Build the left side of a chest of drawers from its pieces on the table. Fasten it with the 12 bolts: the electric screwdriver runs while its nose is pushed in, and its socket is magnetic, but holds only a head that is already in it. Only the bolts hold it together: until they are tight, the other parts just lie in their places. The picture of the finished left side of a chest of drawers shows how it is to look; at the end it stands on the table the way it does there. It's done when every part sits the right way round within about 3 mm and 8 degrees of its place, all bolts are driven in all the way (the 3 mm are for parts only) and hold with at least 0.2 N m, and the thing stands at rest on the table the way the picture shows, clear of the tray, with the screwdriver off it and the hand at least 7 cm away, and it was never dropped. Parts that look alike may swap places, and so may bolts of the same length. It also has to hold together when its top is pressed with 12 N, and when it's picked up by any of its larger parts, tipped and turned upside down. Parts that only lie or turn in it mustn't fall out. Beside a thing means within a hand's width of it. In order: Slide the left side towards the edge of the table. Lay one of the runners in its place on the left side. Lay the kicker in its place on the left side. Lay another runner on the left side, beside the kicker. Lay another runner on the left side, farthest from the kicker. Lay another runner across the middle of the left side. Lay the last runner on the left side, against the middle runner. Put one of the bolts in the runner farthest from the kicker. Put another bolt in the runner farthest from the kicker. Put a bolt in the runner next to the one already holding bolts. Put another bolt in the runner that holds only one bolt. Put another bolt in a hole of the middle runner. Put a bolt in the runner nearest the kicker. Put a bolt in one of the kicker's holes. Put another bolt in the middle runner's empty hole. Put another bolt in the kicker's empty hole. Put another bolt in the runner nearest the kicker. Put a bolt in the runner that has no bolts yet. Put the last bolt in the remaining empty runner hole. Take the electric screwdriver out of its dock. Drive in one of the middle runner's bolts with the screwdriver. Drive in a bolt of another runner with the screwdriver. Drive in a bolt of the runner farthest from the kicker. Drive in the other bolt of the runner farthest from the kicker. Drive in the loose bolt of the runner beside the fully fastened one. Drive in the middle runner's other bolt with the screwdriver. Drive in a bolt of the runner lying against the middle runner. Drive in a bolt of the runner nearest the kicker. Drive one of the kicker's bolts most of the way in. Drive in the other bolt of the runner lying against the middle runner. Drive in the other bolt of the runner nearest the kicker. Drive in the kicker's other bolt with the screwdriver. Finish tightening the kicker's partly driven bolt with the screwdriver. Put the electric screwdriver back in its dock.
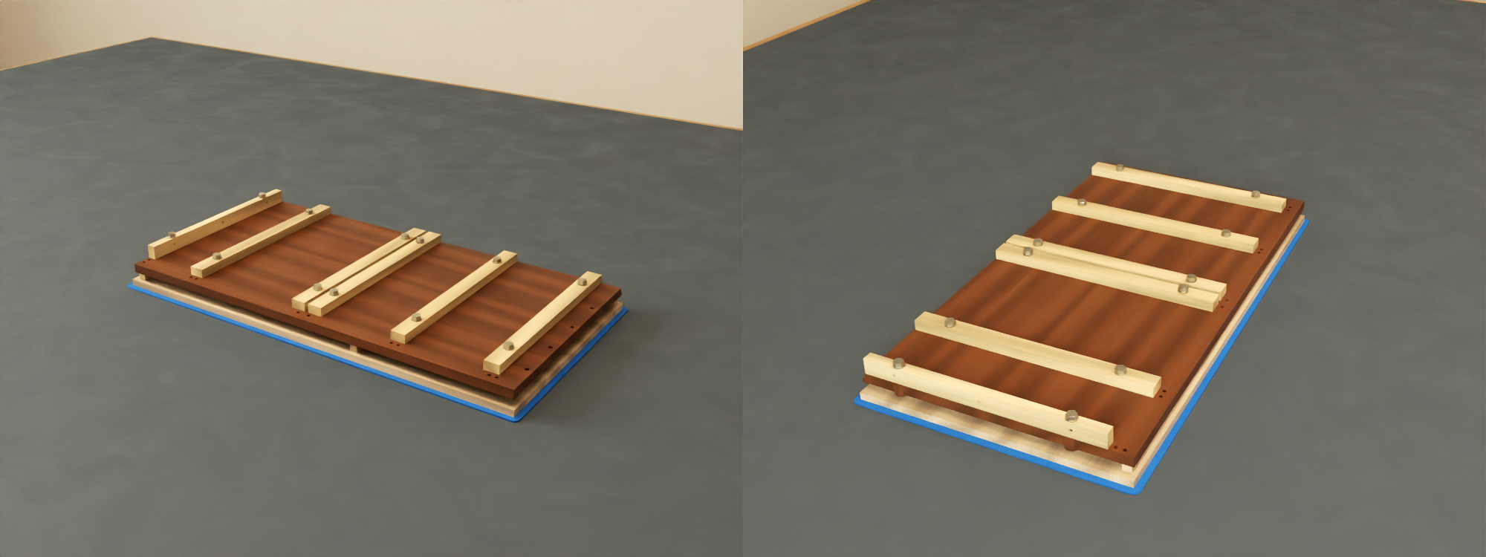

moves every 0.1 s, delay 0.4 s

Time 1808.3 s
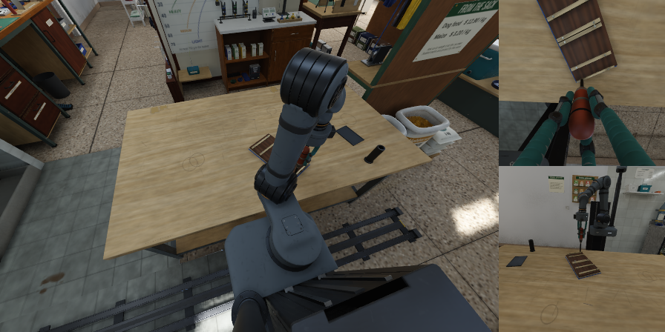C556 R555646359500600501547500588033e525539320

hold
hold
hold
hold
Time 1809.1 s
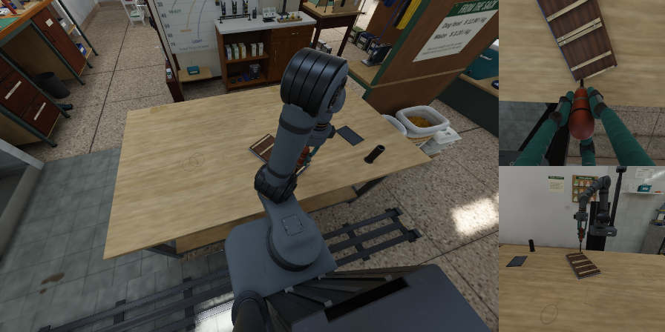C556 R555646359500600501547500588033e525539320

hold
R499500500
R499499500
R500498500
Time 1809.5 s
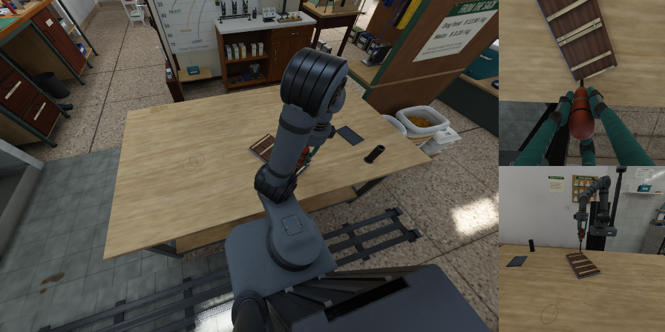C556 R555646359500600501547500588033e525539320

R500497500
R500496500
R500494500
R500494500
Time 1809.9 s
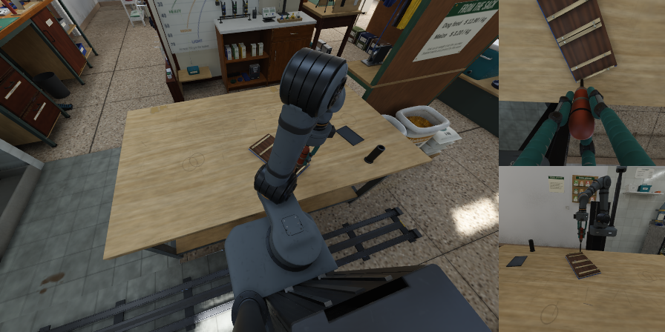C556 R555645359500600500547500588033e525539320

R500495500
R498494499
R494492498
R492491497
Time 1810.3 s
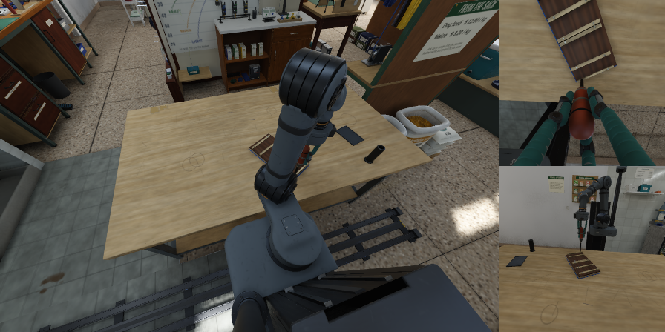C556 R555644359500600501547500588033e524539319

R493492497
R496495498
hold
R500499500
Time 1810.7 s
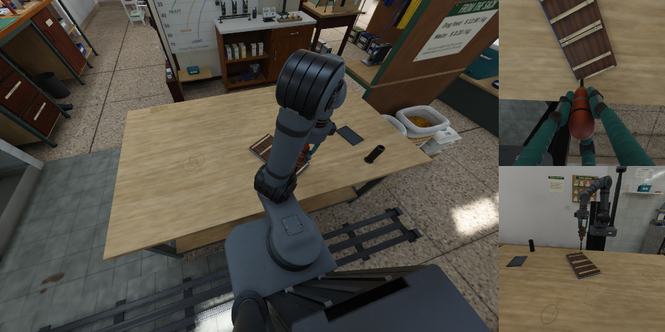C556 R553641358500600501547499588033e522538317

hold
hold
hold
hold
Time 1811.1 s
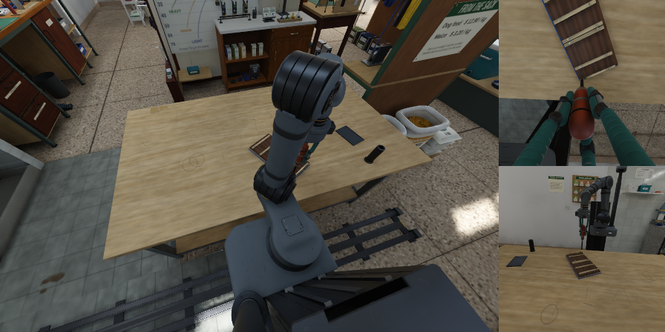C556 R552640358500600501547500588033e521538316

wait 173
R499496503
R499491508500501500500
R498491519500503500500
R496494532500505500500
R495498541500507500500
R496500545500509500500
R497501546501510500500
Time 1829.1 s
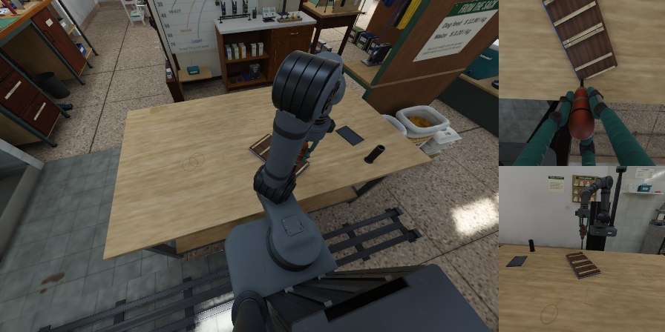C556 R552637362500600500549500587033e521539318

R497503547502510500500
R497504546502509500500
R496504543501508500500
R496504534501506500500
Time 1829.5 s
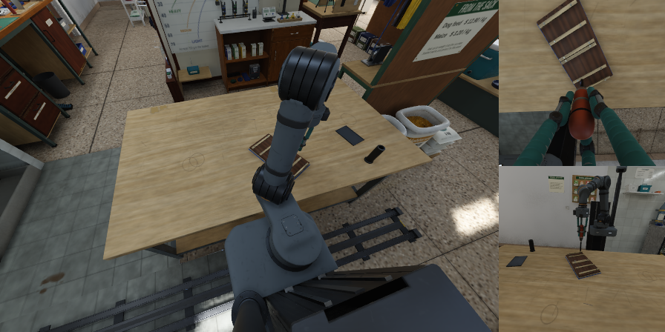C556 R550637377500600498558501581033e526542332

R496503525502504500500
R498501515
R500500507
R501499501
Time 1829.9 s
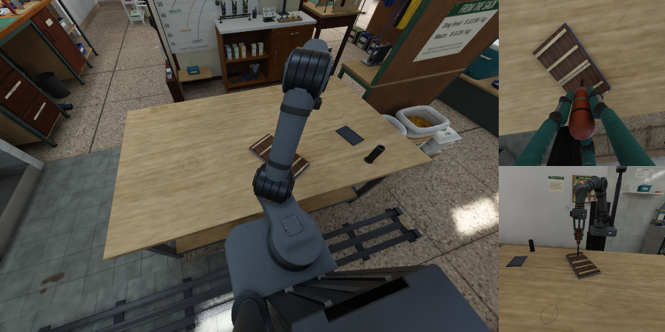C556 R548640398500600498568502573033e529549345

hold
hold
hold
hold
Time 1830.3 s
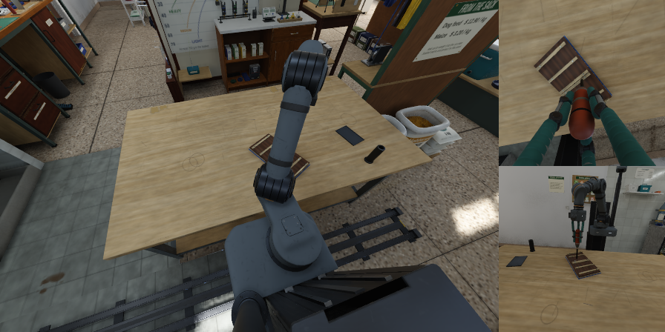C556 R547640402500600500570500572033e529550348

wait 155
R500499500
R501500500
R502501501
R504502502
R505503503
R504505502
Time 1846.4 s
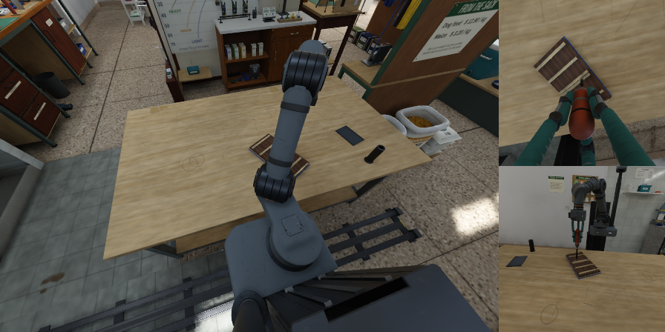C556 R548640402500600500570500572033e529550348

R502505502
R501504501
R500502501500500499500
hold
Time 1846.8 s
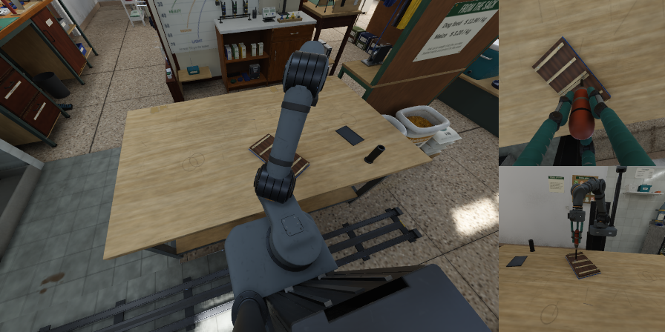C556 R549642403499600500570500572033e531551350

hold
hold
hold
hold
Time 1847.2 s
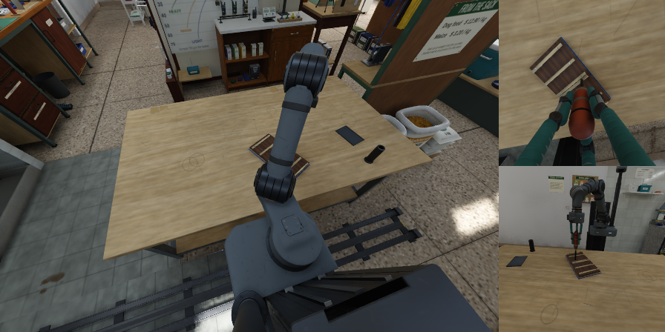C556 R549644403500600500570500572033e531552350

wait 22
R501499500
hold
hold
hold
hold
hold
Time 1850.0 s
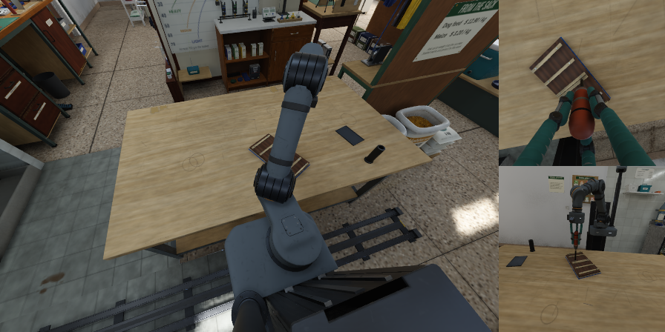C556 R550644403500600500570500572033e531552350

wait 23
R500500500
R500502500e501505499
R500503499
R500502499
hold
hold
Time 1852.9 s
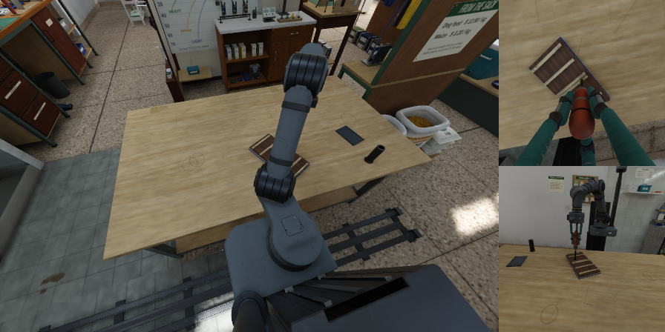C556 R550643403500600500570500572033e531551351

hold
hold
hold
hold
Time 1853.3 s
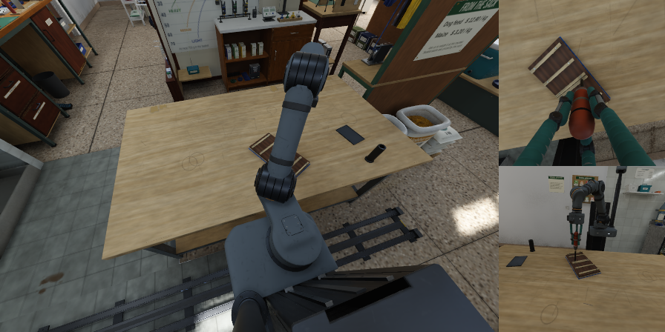C556 R550643403500600500570500572033e531551350

hold
hold
hold
hold
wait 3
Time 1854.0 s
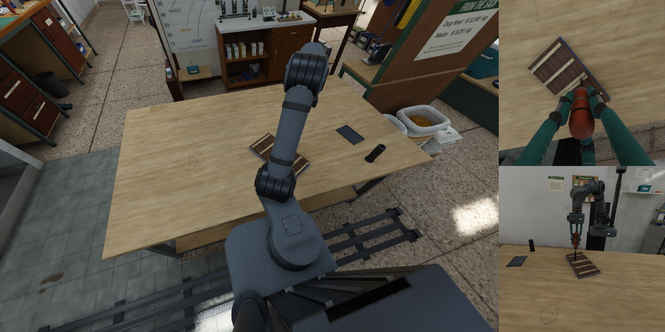C556 R550643403500600500570500572033e531551350

hold
hold
hold
hold
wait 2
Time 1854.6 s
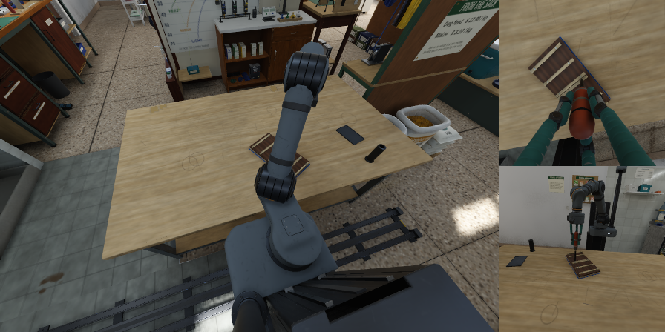C556 R550643403500600500570500572033e531551350

hold
hold
hold
hold
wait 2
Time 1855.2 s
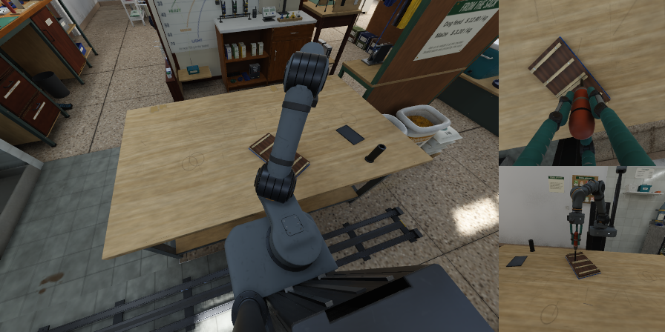C556 R550643403500600500570500572033e531551350

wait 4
R500500500
R501500500
hold
R502500501
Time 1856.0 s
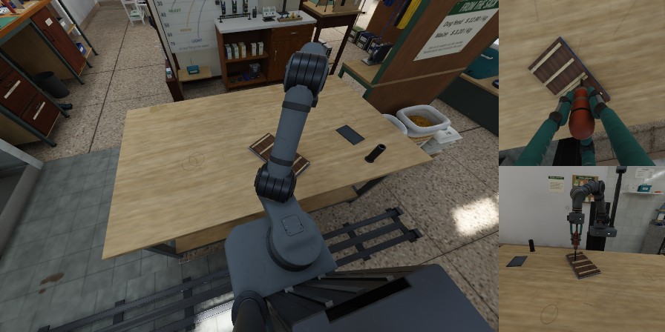C556 R550643403500600500570500572033e531551350

hold
hold
R501500500
hold
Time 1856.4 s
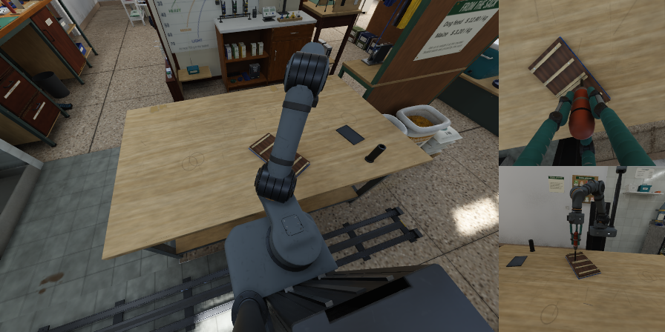C556 R550643404500600500570500572033e531552351

hold
hold
hold
hold
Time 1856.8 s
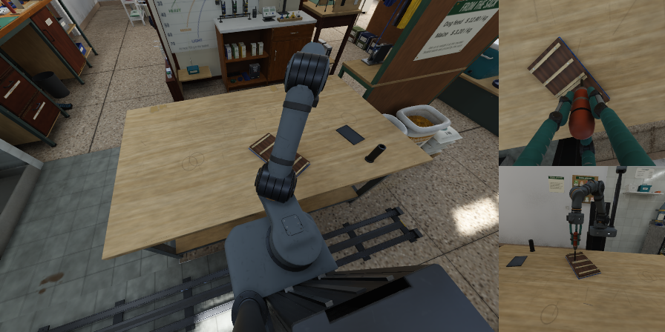C556 R550643404500600500570500572033e532552351

hold
hold
hold
hold
hold
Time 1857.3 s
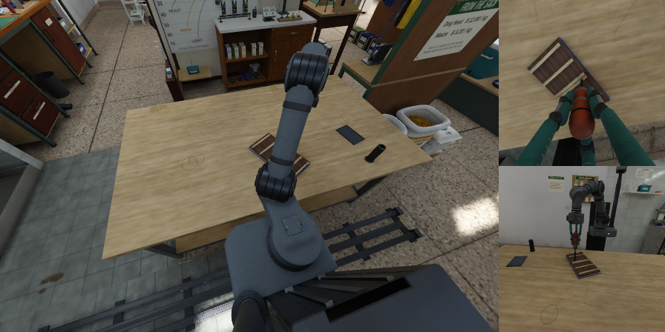C556 R550643404500600500570500572033e531552350

hold
hold
hold
hold
hold
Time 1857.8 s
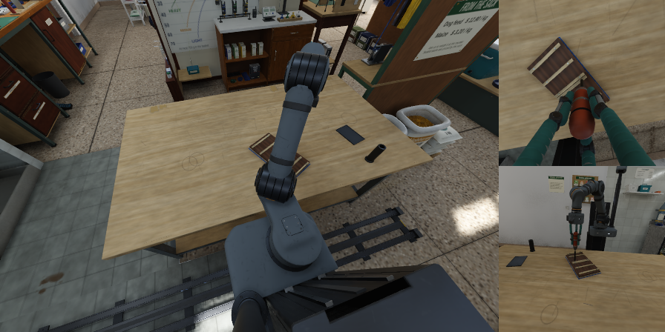C556 R550643404500600500570500572033e531552350

hold
hold
hold
hold
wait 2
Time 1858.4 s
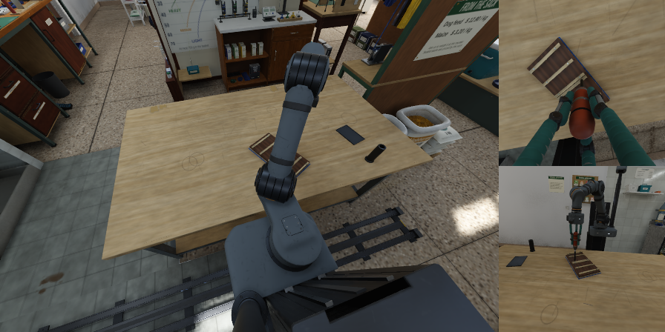C556 R550643404500600500570499572033e531552350

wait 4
R500502499
R500505499
R500507500
R500507500
hold
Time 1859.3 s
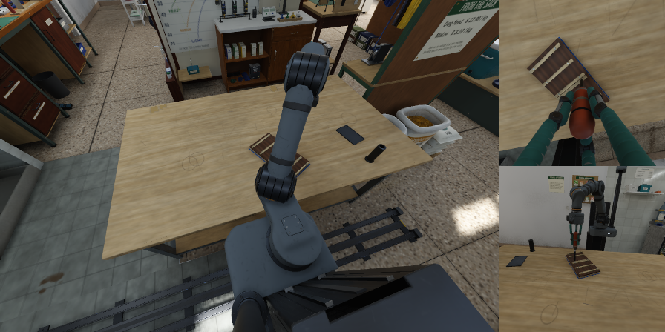C556 R550643404500600501570499572033e531551350

hold
R499504500
hold
R499505500
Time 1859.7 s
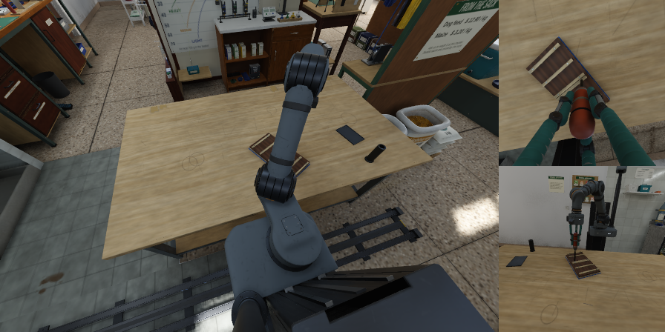C556 R551644404501600501570499572033e531552351

hold
R499504498
R500505500
hold
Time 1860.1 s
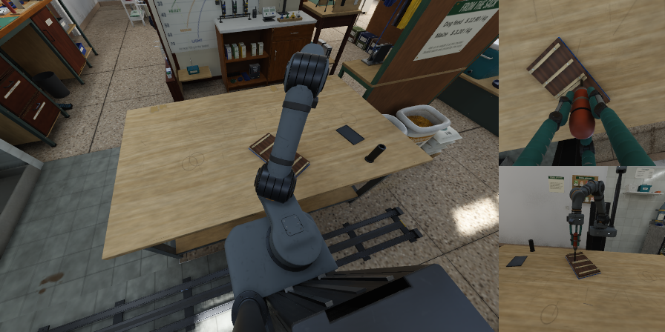C556 R551645404501600501570498572033e531552351

hold
R499505498
hold
R500505500
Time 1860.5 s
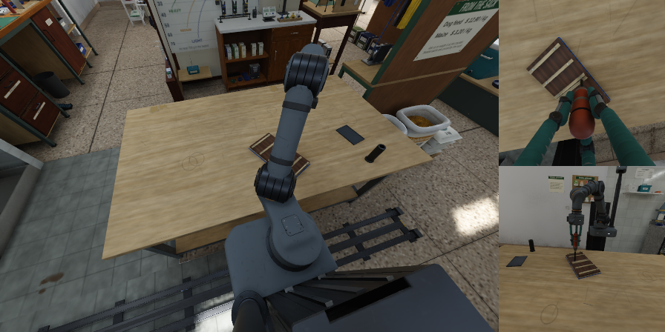C556 R551645404500600501570499572033e531552351

hold
hold
hold
hold
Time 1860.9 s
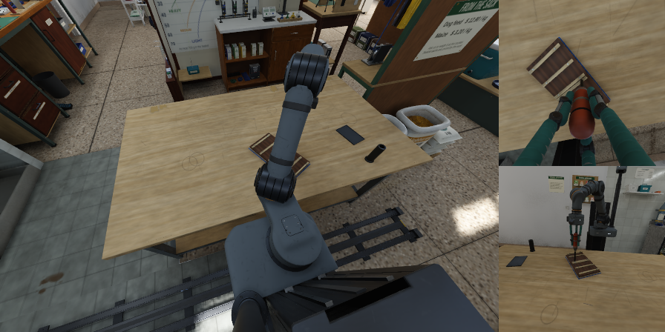C556 R551645404501600501570498572033e531552351

hold
R499506499
hold
hold
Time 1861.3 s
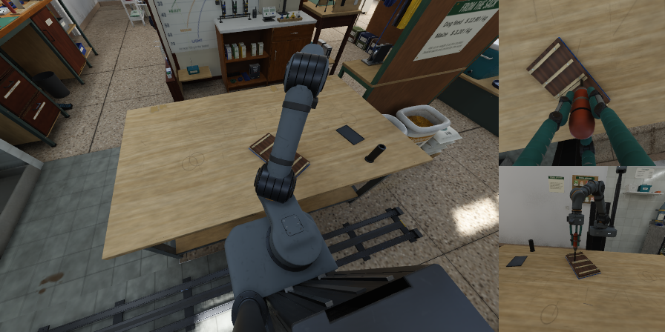C556 R551645404501600501570498572033e531552351

R500505499
hold
hold
R502506500
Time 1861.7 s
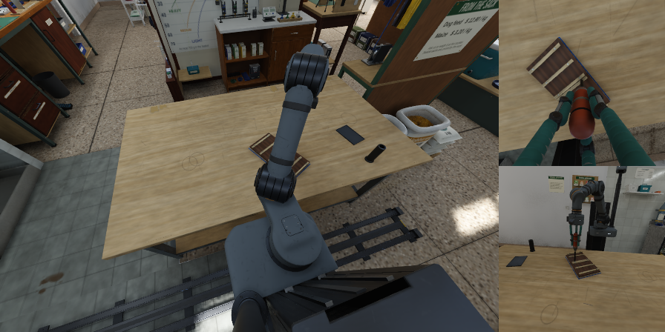C556 R551645404500600502569499572033e531552351

hold
R500505498
R497505500
hold
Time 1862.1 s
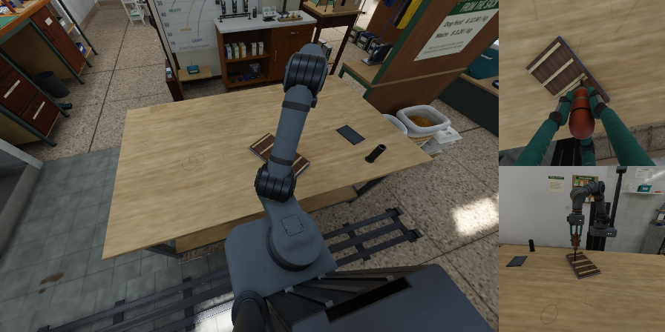C556 R550645404499600501569500573033e531552352

R499506499
hold
hold
hold
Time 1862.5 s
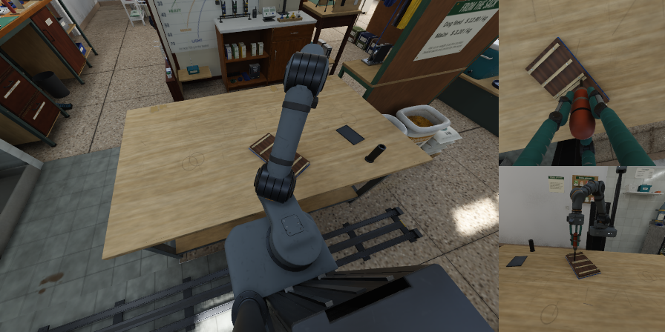C556 R551645404501600501569498572033e531552351

hold
R499505499
hold
hold
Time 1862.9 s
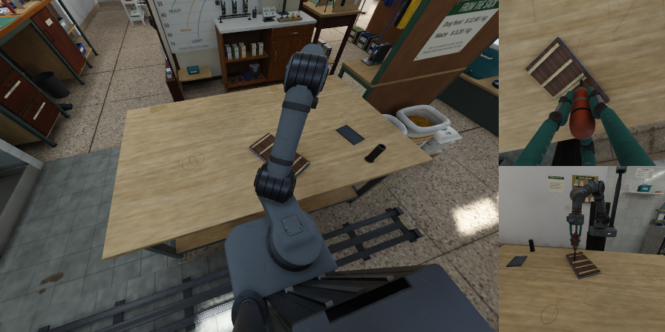C556 R551645404501600501570498572033e531552351

hold
R499505499
hold
hold
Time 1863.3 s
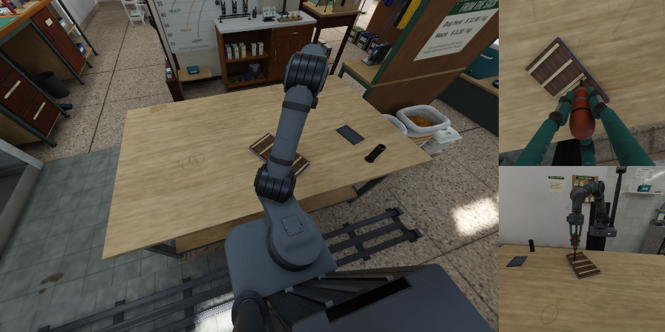C556 R551645404501600501570498572033e531552351

R499505499
hold
R499505499
hold
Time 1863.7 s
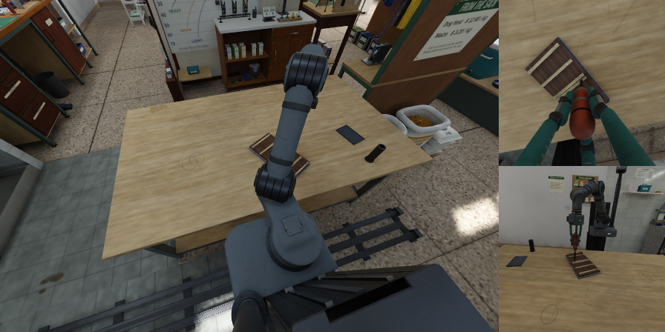C556 R551645404501600501570498572033e531552351

R499506499
R499505499
hold
hold
